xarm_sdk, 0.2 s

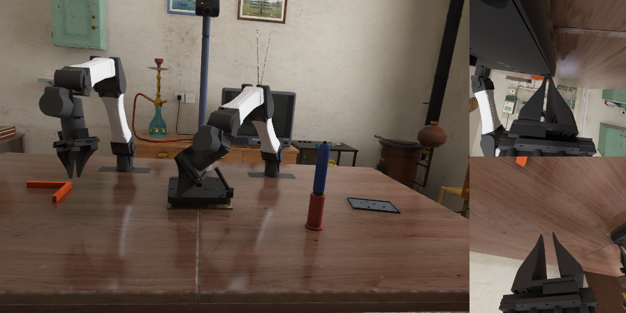R 469 -343 105, 22 18 -96, -68 74 -1, 18. L 443 -56 55, -19 -75 -64, 97 -23 -1, 6. Camera 1360 -9 386, -97 11 -23, 10 99 7
right.set_servo_cartesian([469.3, -343.1, 105.2, -179.2, 16.6, -137.1])
right.set_gripper_position(206)
left.set_servo_cartesian([443.5, -55.6, 54.6, -178.8, 50.4, 77.5])
left.set_gripper_position(73)

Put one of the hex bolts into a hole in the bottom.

right.set_servo_cartesian([469.3, -343.0, 105.2, -179.1, 16.5, -137.0])
left.set_servo_cartesian([444.8, -56.4, 53.2, -178.8, 50.3, 77.5])
left.set_gripper_position(57)
